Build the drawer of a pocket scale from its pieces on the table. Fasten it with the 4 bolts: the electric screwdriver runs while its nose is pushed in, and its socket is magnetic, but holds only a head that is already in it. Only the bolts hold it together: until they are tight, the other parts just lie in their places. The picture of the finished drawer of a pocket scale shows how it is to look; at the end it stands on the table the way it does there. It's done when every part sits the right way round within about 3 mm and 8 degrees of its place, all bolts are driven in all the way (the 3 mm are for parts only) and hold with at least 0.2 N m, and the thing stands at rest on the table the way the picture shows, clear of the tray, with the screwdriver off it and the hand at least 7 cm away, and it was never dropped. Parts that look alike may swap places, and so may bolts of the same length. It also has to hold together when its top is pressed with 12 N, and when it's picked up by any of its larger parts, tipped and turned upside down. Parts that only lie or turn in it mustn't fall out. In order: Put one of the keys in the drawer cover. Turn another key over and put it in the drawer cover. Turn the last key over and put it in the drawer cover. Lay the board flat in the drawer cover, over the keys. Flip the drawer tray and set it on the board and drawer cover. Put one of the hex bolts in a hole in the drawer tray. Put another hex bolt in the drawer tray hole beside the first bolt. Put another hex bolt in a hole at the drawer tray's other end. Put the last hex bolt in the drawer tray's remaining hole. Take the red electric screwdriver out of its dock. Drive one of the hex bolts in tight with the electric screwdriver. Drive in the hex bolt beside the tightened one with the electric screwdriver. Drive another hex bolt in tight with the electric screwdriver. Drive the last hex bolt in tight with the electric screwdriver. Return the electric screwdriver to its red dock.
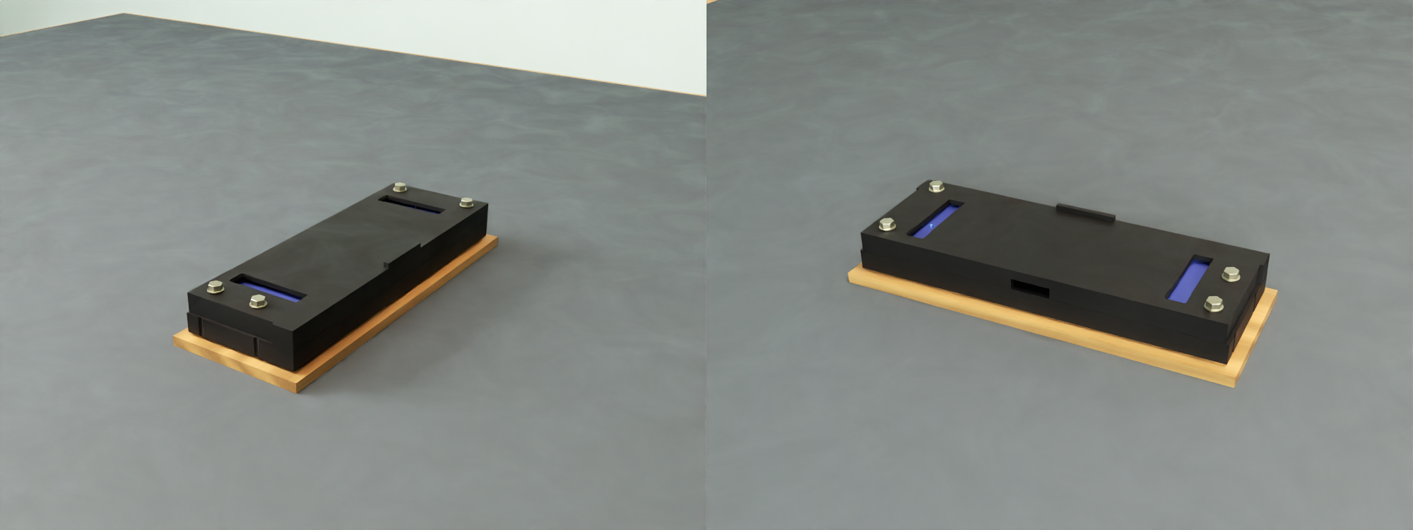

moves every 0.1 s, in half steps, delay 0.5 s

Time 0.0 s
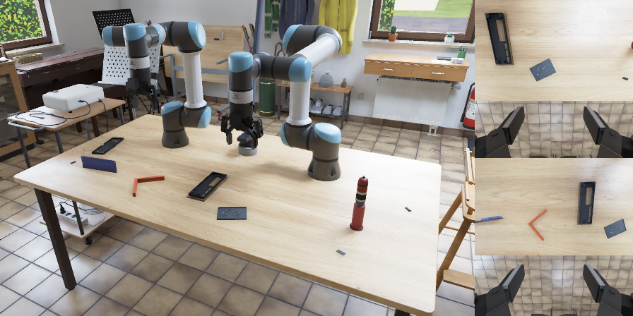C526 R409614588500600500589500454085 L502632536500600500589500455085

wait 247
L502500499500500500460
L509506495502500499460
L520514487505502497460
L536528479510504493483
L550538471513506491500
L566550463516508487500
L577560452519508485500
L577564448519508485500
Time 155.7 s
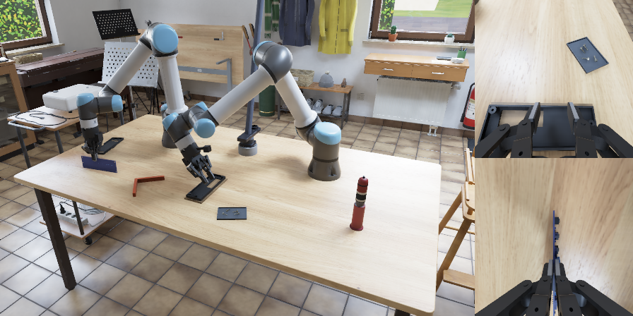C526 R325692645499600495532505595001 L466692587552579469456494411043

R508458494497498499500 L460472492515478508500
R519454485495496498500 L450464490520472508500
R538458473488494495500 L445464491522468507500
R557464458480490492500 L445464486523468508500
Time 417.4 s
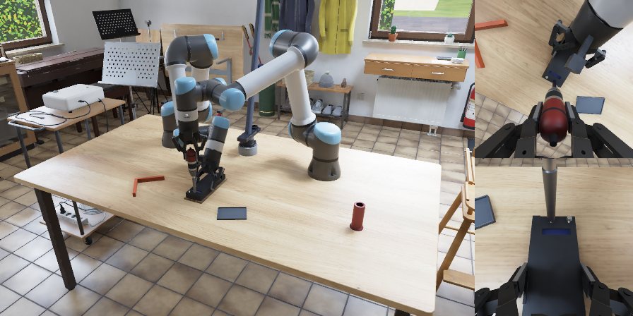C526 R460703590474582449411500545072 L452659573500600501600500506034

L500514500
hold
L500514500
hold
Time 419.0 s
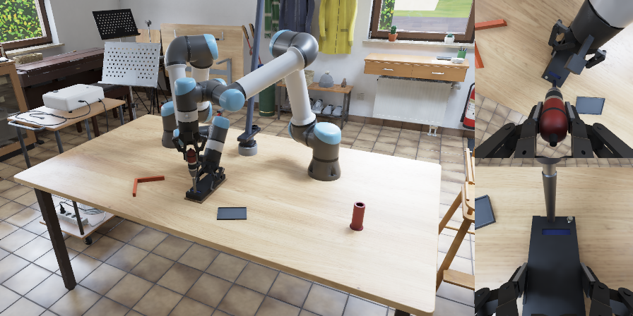C526 R460703590474582449411500545072 L452660573501600501600499506034

L500514500
hold
hold
hold
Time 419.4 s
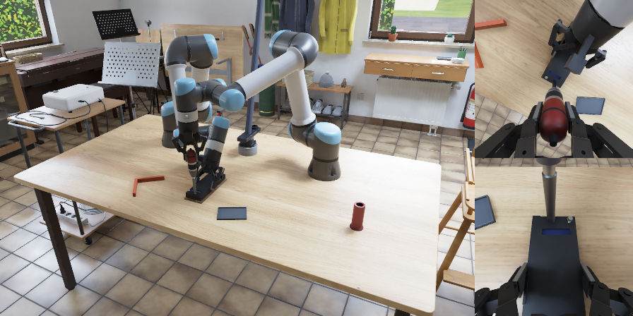C526 R460703590474582449411500545072 L452660573501600501600499506034

hold
L499514498
hold
hold
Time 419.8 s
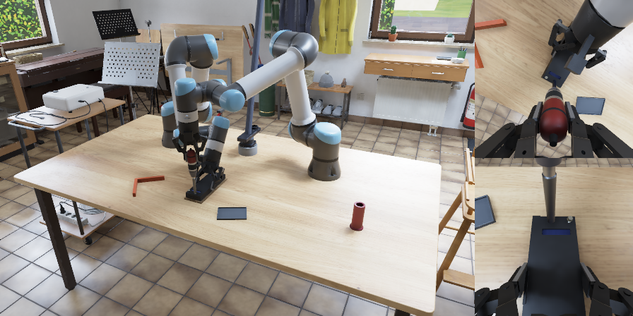C526 R460703590474582449411500545072 L452660573501600501600499506034

L500514500
hold
hold
hold
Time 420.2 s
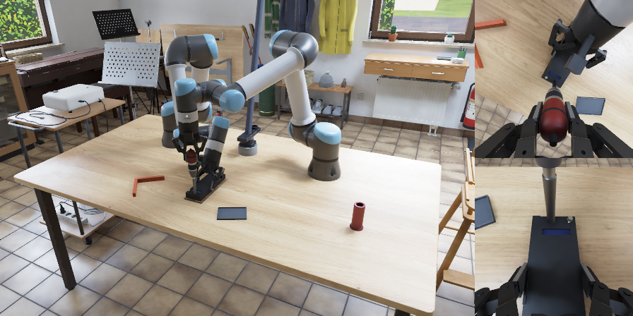C526 R460703590474582449411500545072 L452660573501600501600499506034

hold
L500514500
hold
hold
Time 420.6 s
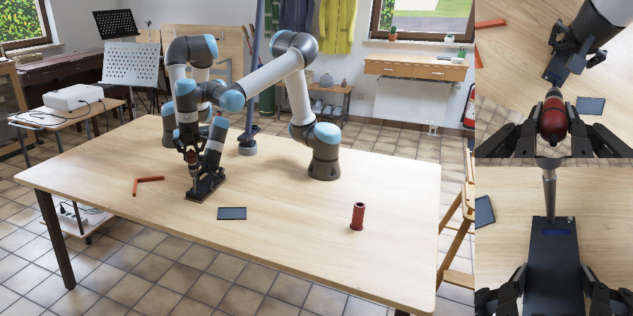C526 R460703590474582449411500545072 L452660573501600501600499505034

hold
hold
hold
L499514498
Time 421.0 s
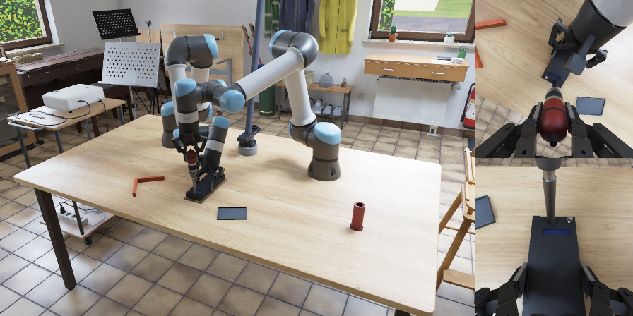C526 R460703590474582449411500545072 L452660573501600501600499506034

hold
hold
hold
hold
